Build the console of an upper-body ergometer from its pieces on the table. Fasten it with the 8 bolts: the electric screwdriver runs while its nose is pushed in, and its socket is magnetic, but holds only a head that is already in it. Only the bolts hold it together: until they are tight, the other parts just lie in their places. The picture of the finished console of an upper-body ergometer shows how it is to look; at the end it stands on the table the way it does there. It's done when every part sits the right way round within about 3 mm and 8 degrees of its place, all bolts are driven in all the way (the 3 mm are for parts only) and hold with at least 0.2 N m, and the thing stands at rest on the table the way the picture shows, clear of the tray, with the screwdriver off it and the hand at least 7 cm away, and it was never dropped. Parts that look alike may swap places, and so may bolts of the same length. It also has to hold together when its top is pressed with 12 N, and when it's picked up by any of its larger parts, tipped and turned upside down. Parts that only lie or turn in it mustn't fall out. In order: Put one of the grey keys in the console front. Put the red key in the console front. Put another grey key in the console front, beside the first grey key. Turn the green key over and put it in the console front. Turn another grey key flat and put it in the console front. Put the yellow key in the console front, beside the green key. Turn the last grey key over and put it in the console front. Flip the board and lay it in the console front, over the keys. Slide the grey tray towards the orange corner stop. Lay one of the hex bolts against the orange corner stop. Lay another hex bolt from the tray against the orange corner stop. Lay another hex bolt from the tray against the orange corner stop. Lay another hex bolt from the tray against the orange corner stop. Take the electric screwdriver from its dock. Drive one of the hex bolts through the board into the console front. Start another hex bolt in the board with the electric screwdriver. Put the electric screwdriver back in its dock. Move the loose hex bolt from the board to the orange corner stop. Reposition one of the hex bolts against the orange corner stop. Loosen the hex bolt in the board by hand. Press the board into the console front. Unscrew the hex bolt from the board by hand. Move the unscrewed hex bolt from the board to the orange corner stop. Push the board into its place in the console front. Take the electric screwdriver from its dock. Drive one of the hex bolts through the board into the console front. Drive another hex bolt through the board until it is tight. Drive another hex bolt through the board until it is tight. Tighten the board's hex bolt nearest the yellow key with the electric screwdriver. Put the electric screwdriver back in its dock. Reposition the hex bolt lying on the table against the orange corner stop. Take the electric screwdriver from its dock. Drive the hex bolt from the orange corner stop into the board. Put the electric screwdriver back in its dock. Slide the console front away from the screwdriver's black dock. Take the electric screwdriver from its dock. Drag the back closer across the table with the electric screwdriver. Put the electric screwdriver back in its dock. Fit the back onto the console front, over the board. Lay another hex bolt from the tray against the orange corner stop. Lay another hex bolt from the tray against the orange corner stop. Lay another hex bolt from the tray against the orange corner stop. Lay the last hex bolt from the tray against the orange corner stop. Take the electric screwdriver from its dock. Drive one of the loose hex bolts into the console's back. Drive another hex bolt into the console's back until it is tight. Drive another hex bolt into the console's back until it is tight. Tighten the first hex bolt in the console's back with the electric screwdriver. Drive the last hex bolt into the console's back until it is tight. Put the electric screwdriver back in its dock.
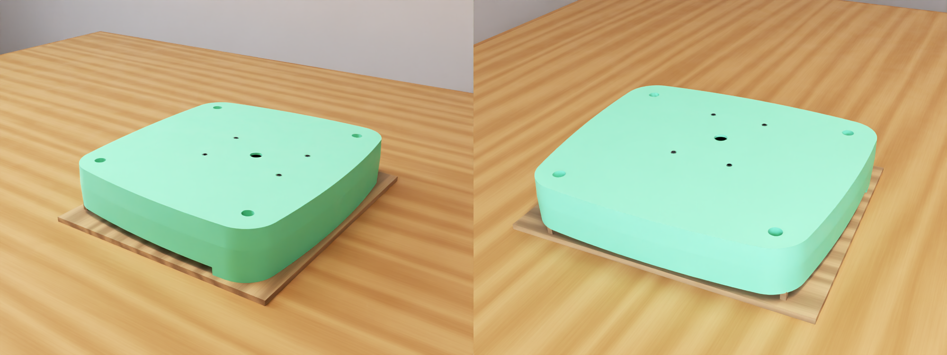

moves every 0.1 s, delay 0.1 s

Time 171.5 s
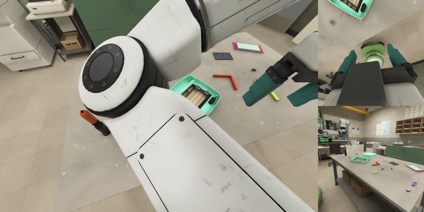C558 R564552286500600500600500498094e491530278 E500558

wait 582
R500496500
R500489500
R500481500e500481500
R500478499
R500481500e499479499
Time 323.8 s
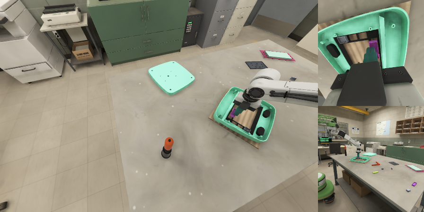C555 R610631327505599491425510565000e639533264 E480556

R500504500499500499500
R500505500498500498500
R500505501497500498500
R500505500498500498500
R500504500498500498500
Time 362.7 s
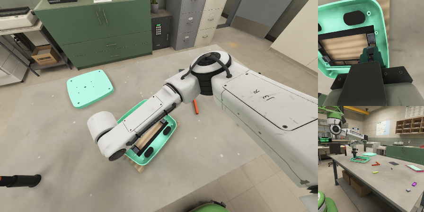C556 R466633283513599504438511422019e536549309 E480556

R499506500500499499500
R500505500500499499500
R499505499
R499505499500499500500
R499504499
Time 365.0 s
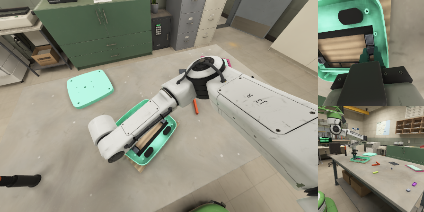C556 R466638283515599504440512421019e533551308 E480556

hold
R498501500500500503500
R499501500499500504500
R499501500499500505500
R499501500499500505500
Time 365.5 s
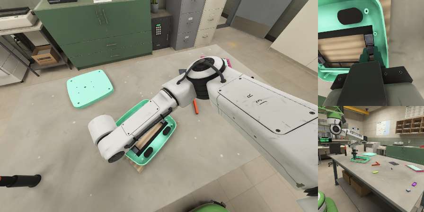C556 R465638283512599503440510421019e535552308 E480556

R499502500499500505500
R499502500499500505500
R500502500499500506500
R500502501499500506500
R500502501499500505500
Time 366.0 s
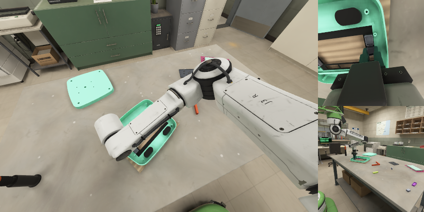C556 R465639283504600502439504421019e539553309 E480556

R500503501499500505500
hold
hold
hold
hold
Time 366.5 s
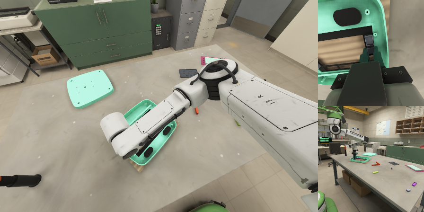C556 R464638284499600500439499421019e542554310 E480556

hold
R500503501500500501514
R500503501500500501506
hold
hold
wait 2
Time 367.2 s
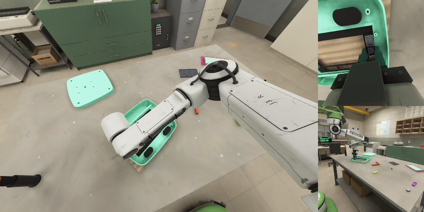C556 R465639283498600500439499421025e544555309 E480556

hold
R500500500
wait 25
R501498500
R502497500
R502497500
hold
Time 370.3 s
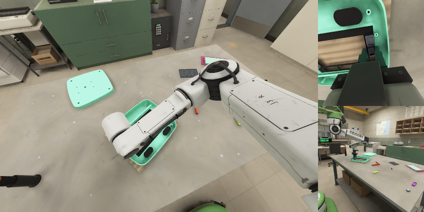C556 R466639283498600500439499421025e545555309 E480556

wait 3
R500500499500500500484
hold
hold
R500499500
hold
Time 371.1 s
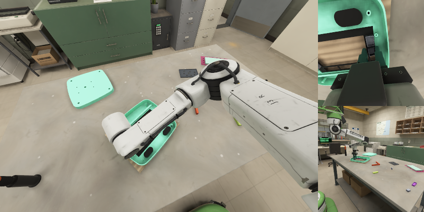C556 R466639283498600500439499421020e545555309 E480556

hold
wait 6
R500497500501500499500
R501491500501500496500
R501487499502500493500
R501487499502500490500
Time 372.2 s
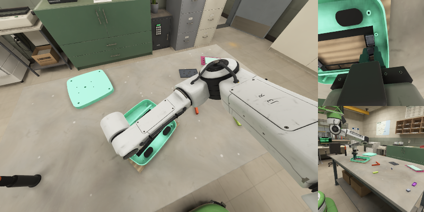C557 R466637283500600501439501421020e543553309 E480556

R501491499502500491500
hold
R501499500501500498500
hold
R500499500500500500500
